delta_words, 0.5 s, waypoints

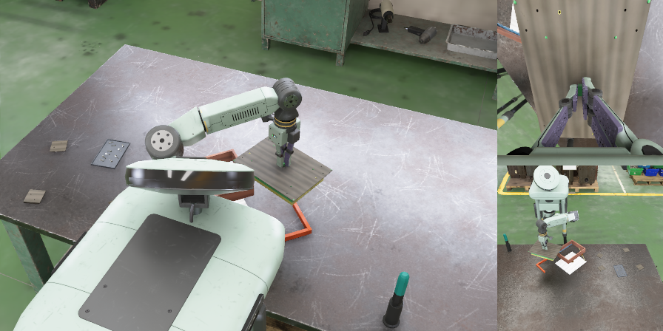R 87 1180 1266, -3 100 -1, 70 3 71, 7. Base. Camera 1448, -1 69 73, 100 1 0

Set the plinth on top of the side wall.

R left 125 up 3 away 14 tipaway 1 ccw 36 tipleft 1 open 1 B500500500
